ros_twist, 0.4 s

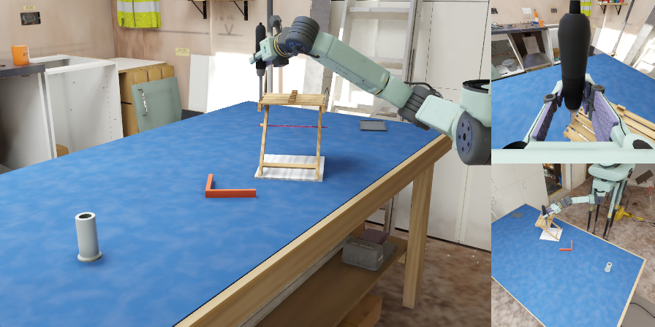R 900 -199 325, 82 -46 -34, -49 -87 1, 28. Base. Camera 27 1085 529, 56 -77 -32, -81 -58 -1

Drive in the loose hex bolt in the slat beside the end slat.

twist: {linear: {x: 0.000, y: 0.000, z: 0.002}, angular: {x: 0.00, y: 0.00, z: 0.00}}
gripper: {position: 0.001}
cmd_vel: {linear: {x: 0.000, y: 0.000}, angular: {z: 0.000}}
